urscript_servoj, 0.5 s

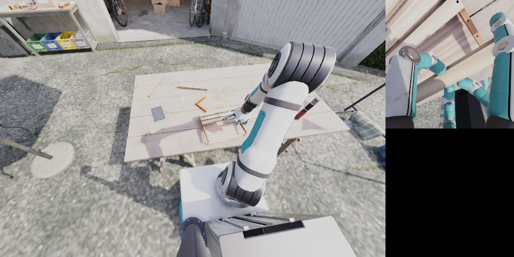R joints 29 30 119 14 23 134, 499 -214 897, 17 1 -99, -98 -9 -17, 24, tips 0 -22 132, 90 -29 145, 11 15 132, -11 14 132, -89 -29 145. Torso joints 723. Base. Head -8 58. Camera 10 176 1655, 52 -7 -85, -14 -99 0
servoj([0.5022, 0.5308, 2.0792, 0.2397, 0.3951, 2.3330])
rq_move(217)
set_thumb([0.000, -0.022, 0.132])
set_index([0.090, -0.029, 0.145])
set_middle([0.011, 0.015, 0.132])
set_ring([-0.011, 0.014, 0.132])
set_little([-0.089, -0.029, 0.145])
set_torso([0.723])
set_base([0.000, 0.000, 0.0000])
set_head([-0.1405, 1.0116])

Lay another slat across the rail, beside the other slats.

servoj([0.3152, 0.6368, 2.0231, 0.0582, 0.4196, 2.6704])
rq_move(241)
set_thumb([0.000, -0.013, 0.126])
set_index([0.089, -0.029, 0.145])
set_middle([0.012, 0.008, 0.129])
set_ring([-0.011, 0.006, 0.128])
set_little([-0.090, -0.029, 0.145])
set_head([-0.1426, 1.0104])
